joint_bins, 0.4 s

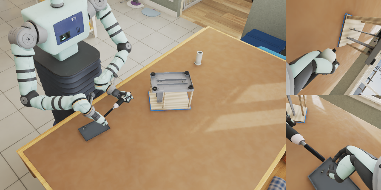R joints 20 27 -19 101 63 -92 63, 458 -161 809, -26 34 -90, 97 4 -26, 3, tips 15 28 90, 15 51 92, 5 37 61. L joints 42 14 -76 86 113 104 57, 502 27 862, 94 6 33, -31 -18 93, 0, tips 30 -54 86, 16 -29 61, 5 -28 59. Torso joints 279. Base. Camera 1162 -674 1892, -44 54 -72, 77 64 1

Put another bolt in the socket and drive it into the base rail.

135 132 133 104 133 142 106 10 128 128 128 128 128 128 128 128 128 127 124 131 146 115 151 102 0 128 128 128 128 128 128 128 128 128 128 128 128 128
